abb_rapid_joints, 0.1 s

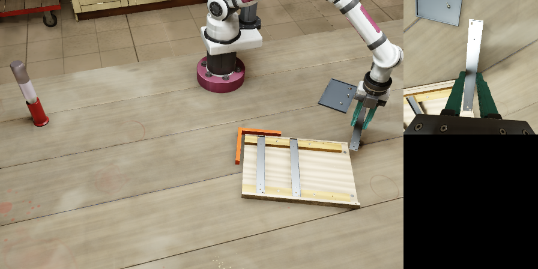R joints -39 51 75 -16 62 60, 387 311 827, 0 0 -100, 62 79 0, 22. Camera 1045 -352 1668, -65 18 -74, 26 97 0
MoveAbsJ [-38.6,51.5,75.3,-16.4,62.3,59.8], vmax, fine, tool0;
g_MoveTo 22.3;

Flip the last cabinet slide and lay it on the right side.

MoveAbsJ [-33.1,51.7,75.3,-17.2,62.1,49.9], vmax, fine, tool0;
g_MoveTo 17.0;
